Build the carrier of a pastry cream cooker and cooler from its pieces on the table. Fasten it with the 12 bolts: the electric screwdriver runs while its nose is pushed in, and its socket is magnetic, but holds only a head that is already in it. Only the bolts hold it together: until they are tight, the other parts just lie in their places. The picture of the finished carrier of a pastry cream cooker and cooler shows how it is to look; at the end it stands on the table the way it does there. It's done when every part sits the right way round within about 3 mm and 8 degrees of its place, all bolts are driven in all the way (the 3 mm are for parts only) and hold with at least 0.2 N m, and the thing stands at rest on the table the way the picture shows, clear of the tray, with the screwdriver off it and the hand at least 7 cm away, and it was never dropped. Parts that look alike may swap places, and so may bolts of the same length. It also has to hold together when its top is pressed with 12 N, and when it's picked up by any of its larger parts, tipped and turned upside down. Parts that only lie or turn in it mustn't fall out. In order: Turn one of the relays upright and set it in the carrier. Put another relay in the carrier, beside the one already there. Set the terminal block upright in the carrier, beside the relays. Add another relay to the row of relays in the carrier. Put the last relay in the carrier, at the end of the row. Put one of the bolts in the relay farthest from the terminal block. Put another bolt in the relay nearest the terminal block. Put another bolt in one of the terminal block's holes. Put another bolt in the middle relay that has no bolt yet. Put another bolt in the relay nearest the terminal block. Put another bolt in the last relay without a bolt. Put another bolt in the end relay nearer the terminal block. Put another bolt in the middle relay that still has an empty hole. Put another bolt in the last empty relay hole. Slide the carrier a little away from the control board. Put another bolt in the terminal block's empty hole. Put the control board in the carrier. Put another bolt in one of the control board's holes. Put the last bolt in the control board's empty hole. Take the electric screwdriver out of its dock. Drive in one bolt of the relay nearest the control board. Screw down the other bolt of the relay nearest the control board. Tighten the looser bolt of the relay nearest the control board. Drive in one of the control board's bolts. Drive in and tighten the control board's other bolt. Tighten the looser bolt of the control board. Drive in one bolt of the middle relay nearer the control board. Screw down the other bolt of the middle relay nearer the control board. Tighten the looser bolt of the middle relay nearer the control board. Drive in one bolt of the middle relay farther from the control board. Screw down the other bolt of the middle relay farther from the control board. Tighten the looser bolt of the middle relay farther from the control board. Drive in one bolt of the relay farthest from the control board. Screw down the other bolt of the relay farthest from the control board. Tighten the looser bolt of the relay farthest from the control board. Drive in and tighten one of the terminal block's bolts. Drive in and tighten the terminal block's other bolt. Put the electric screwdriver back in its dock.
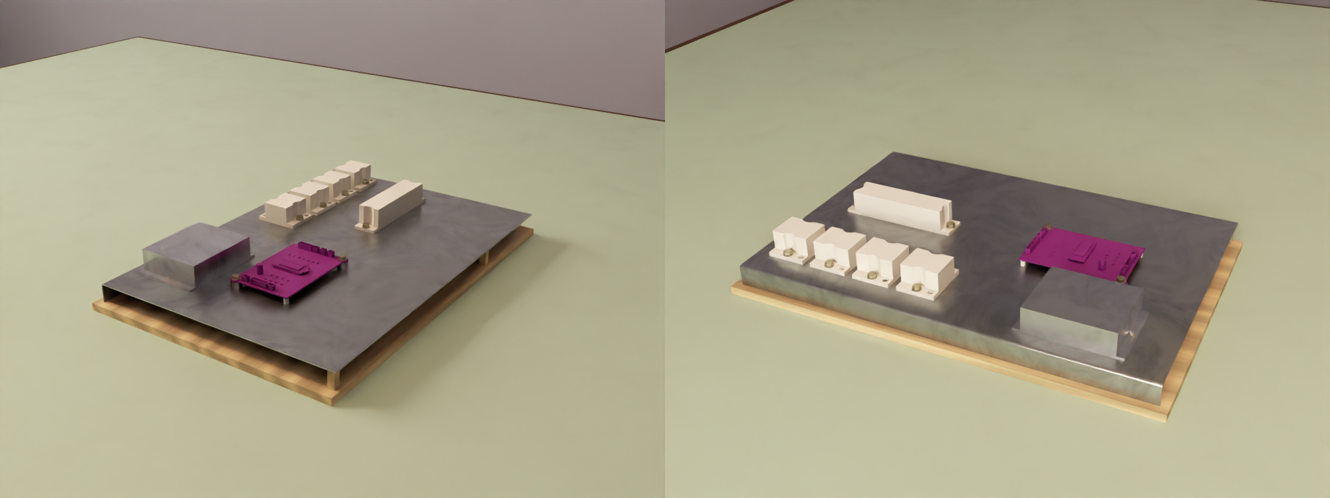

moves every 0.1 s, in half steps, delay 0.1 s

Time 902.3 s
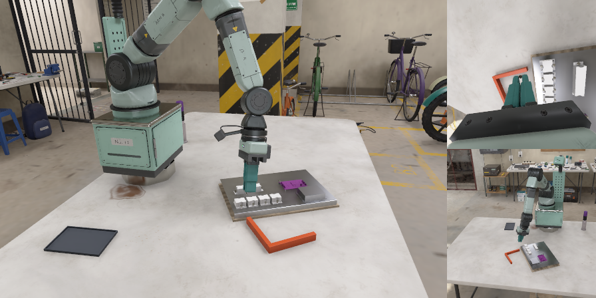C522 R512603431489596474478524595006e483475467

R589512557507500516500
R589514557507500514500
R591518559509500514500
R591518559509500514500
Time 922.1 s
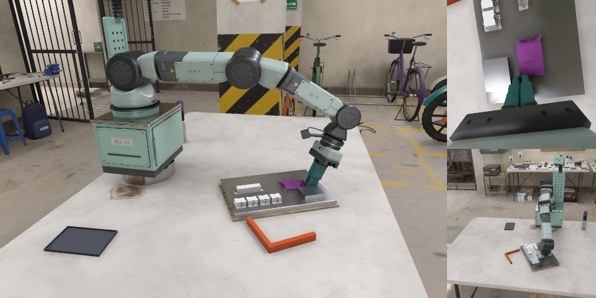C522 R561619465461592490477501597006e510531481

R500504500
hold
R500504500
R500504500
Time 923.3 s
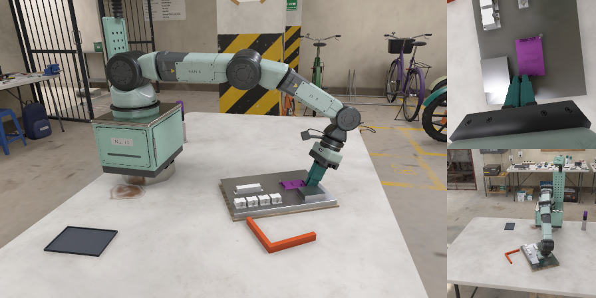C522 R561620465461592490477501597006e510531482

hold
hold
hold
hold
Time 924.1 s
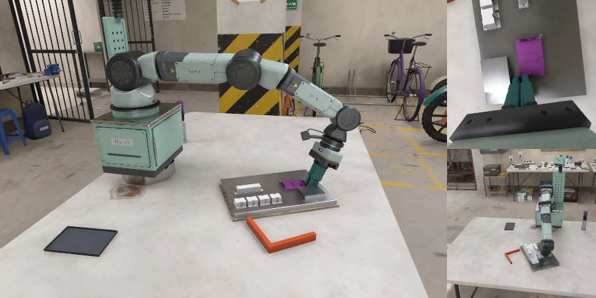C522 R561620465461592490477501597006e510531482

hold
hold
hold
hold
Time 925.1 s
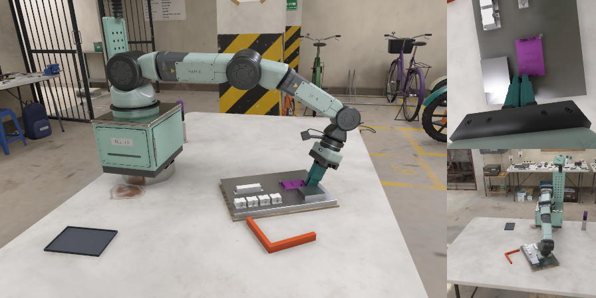C522 R561620465461592490477501597006e510531482

hold
hold
hold
hold
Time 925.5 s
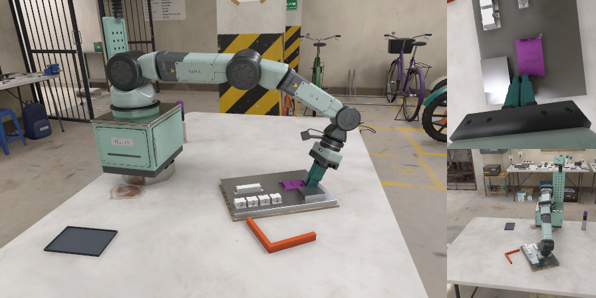C522 R561620465461592490477501597006e510531482

hold
hold
hold
hold
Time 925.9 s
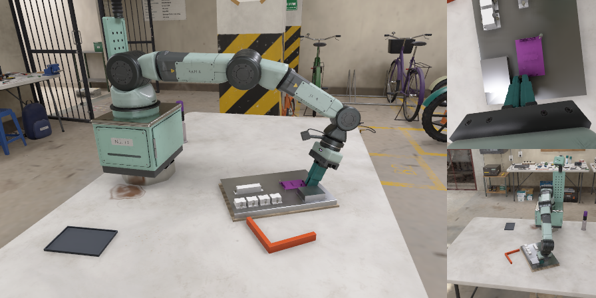C522 R561620465461592490477501597006e510531482

hold
hold
hold
hold
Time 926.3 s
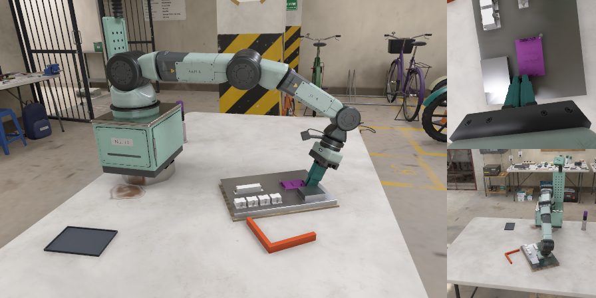C522 R561620465461592490477501597006e510531482

hold
hold
hold
hold
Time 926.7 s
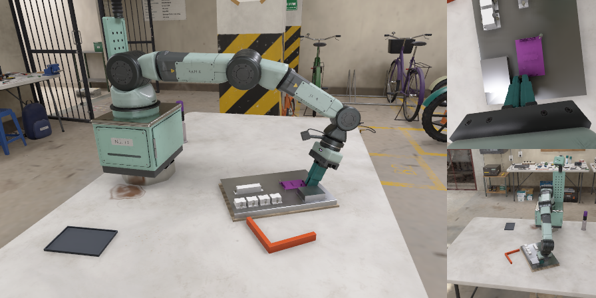C522 R561620465461592490477501597006e510531482

hold
hold
hold
hold
hold
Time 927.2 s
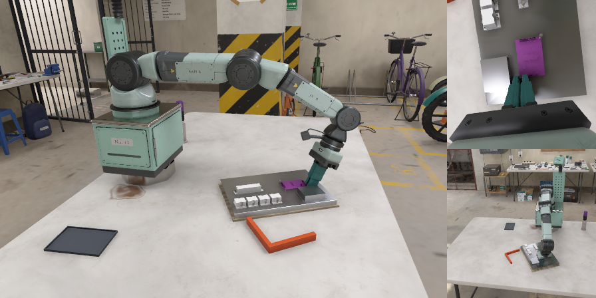C522 R561620465461592490477501597006e510531482

hold
hold
hold
hold
hold
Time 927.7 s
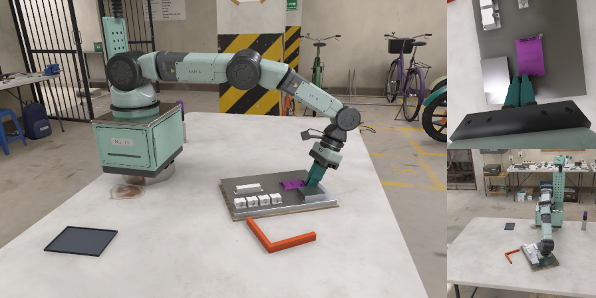C522 R561620465461592490477501597006e510531482

hold
hold
hold
hold
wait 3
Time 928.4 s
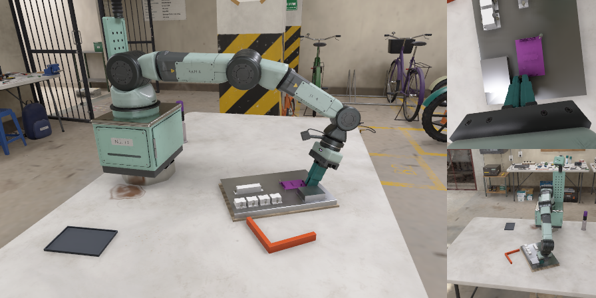C522 R561620465461592490477501597006e510531482

hold
hold
hold
hold
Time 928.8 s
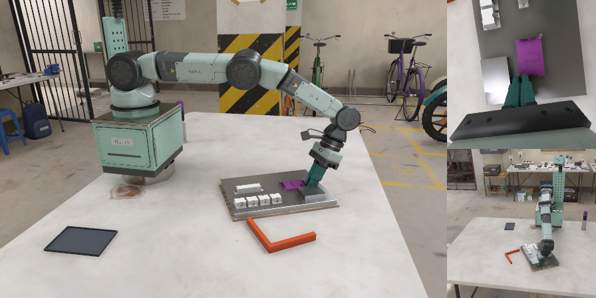C522 R561620465461592490477501597006e510531482

hold
hold
hold
hold
hold
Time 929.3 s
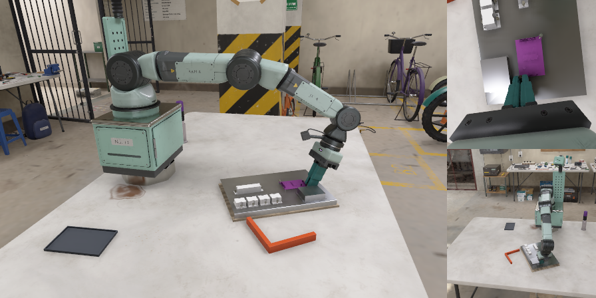C522 R561620465461592490477501597006e510531482

hold
hold
hold
hold
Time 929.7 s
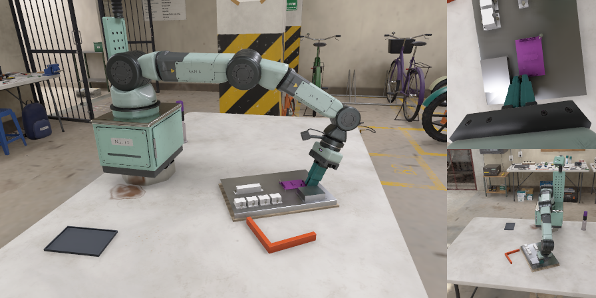C522 R561620465461592490477501597006e510531482

hold
hold
hold
hold
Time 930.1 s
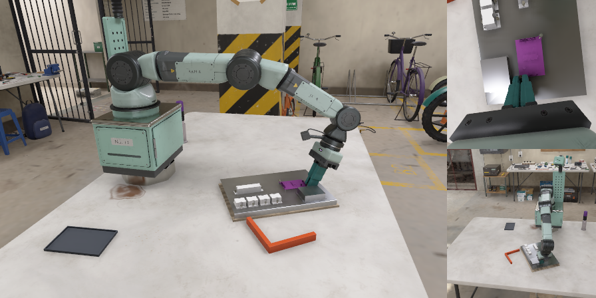C522 R561620465461592490477501597006e510531482

hold
hold
hold
hold
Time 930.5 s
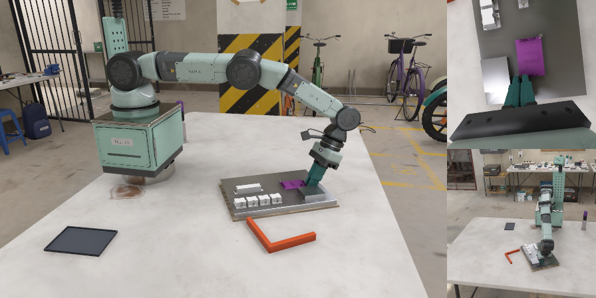C522 R561620465461592490477501597006e510531482

hold
hold
hold
hold
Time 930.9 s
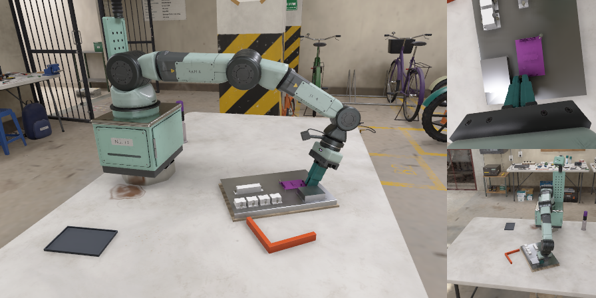C522 R561620465461592490477501597006e510531482

hold
hold
hold
hold
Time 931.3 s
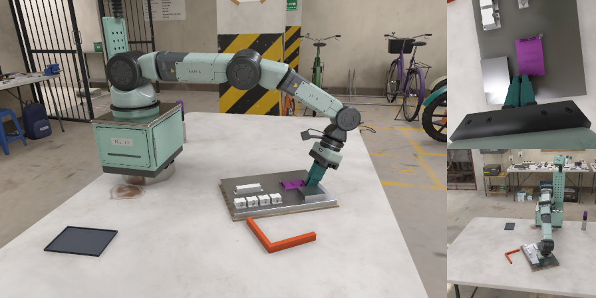C522 R561620465461592490477501597006e510531482

hold
hold
hold
hold
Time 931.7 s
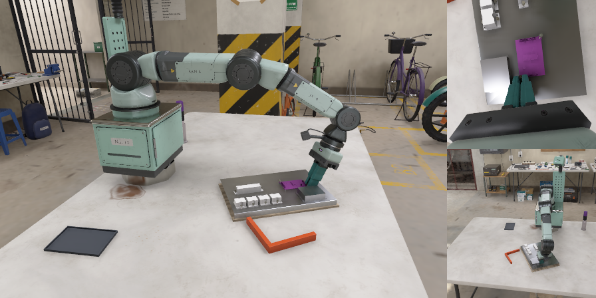C522 R561620465461592490477501597006e510531482

hold
hold
hold
hold
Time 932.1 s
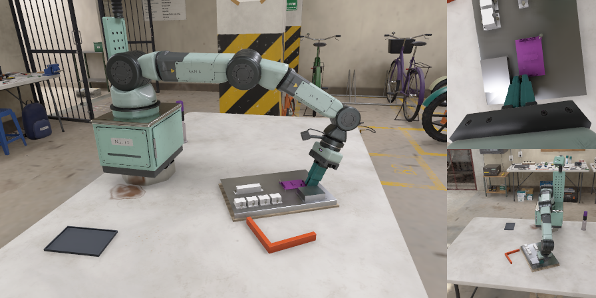C522 R561620465461592490477501597006e510531482

hold
hold
hold
hold
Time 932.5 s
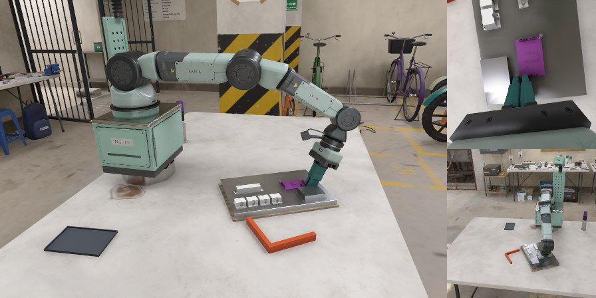C522 R561620465461592490477501597006e510531482

hold
hold
R499502502
hold
hold
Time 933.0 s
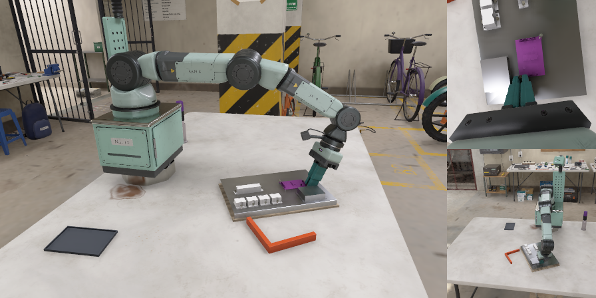C522 R560620466461592490477501597006e510531482

hold
hold
hold
hold
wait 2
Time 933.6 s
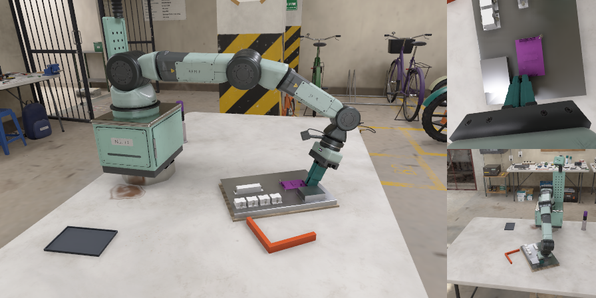C522 R560620466461592490477501597006e510531482

hold
hold
hold
hold
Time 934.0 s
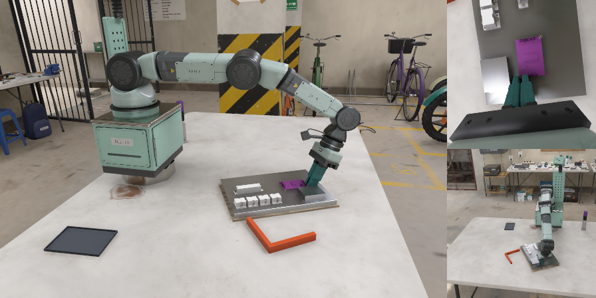C522 R560620466461592490477501597006e510531482

hold
hold
hold
hold
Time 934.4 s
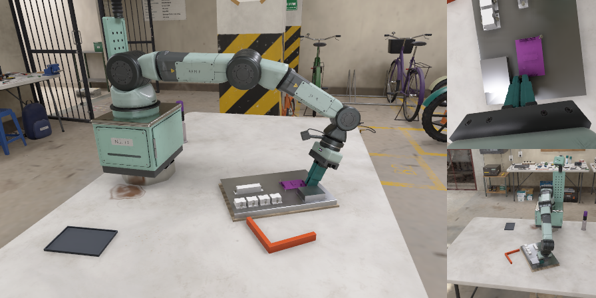C522 R560620466461592490477501597006e510531482

hold
hold
hold
hold
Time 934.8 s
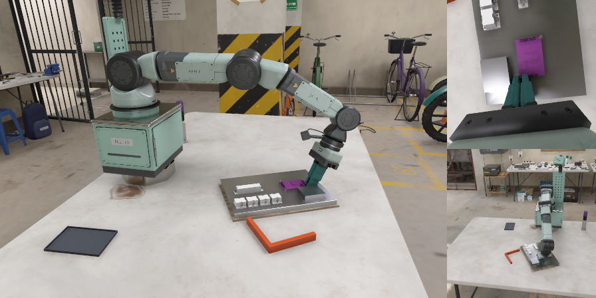C522 R560620466461592490477501597006e510531482

hold
hold
hold
hold
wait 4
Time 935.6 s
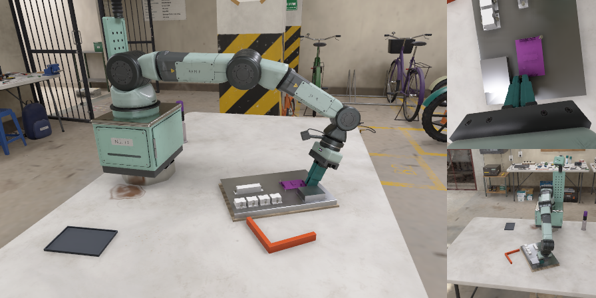C522 R560620466461592490477501597006e510531482

hold
hold
hold
hold
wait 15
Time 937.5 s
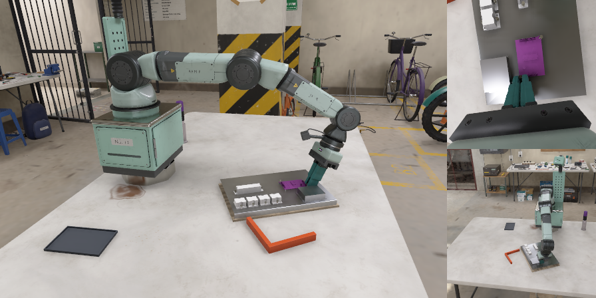C522 R560620466461592490477501597006e510531482

hold
hold
hold
hold
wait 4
